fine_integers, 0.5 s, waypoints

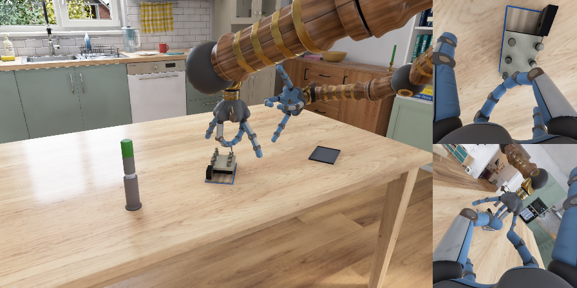R 713 -282 193, 0 100 0, 100 0 0, 19, tips 0 -19 162, 146 0 157, 0 20 163, -146 0 158. L 742 -73 78, -1 -3 -100, 0 100 -3, 0, tips 0 10 162, 127 0 171, 0 -10 162, -127 0 171. Base. Camera 19 726 524, 66 -65 -38, -70 -71 0
71342,-28246,19322,-12093,-12131,-12063,1935,0,-1941,16237,14592,-10,15731,15,1954,16292,-14603,-14,15760,74247,-7268,7818,72,-31329,533,34,0,1041,16205,12714,-3,17129,-12,-953,16206,-12730,-16,17135,0,0,0

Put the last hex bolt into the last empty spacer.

71347,-28243,19314,-12003,-12092,-12089,1966,0,-1948,16239,14504,-11,15833,16,1986,16229,-14547,-15,15774,74194,-7486,7770,70,-31328,529,0,0,749,15973,12679,-3,17149,-14,-601,16021,-12711,-15,17148,29,-17,-6
